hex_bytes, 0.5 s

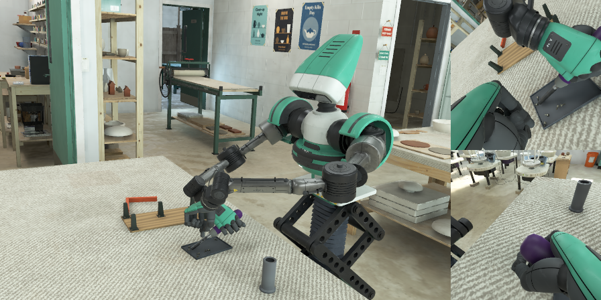R 80 643 1357, 49 80 34, 55 1 -84, 0, tips 36 62 103, 20 35 71, 5 36 68, -9 32 63, -22 31 60. L -43 592 1208, 1 100 0, 61 -1 -79, 0, tips 21 -44 81, 17 -47 124, 6 -43 74, -10 -40 66, -22 -39 60. Base. Camera 686, 1 25 97, 100 -5 0

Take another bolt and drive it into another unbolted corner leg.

8BD8258BC81C6D381AFFF800800800800800800800800800800800800800800800800800800800800800FFF800800800800800800800800800800800800800800800800800800
